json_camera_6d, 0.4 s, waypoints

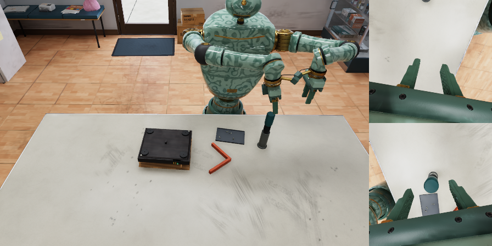R 394 -77 1159, 25 73 64, -9 67 -73, 70. L 557 -114 1199, 0 74 68, 2 -68 74, 40. Base. Camera 991, 0 -74 -68
{"right": {"position": [0.394, -0.077, 1.159], "rotation": [0.965, -0.124, -0.232, -0.090, 0.674, -0.733], "gripper": 0.070}, "left": {"position": [0.557, -0.114, 1.199], "rotation": [-1.000, -0.012, 0.012, 0.017, -0.677, 0.736], "gripper": 0.040}, "base": [0.000, 0.000, 0.000]}

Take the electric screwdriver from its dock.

{"right": {"position": [0.400, -0.069, 1.169], "rotation": [0.962, -0.112, -0.250, -0.111, 0.677, -0.727], "gripper": 0.070}, "left": {"position": [0.556, -0.114, 1.198], "rotation": [-1.000, -0.016, 0.010, 0.018, -0.676, 0.737], "gripper": 0.040}, "base": [0.000, 0.001, 0.000]}
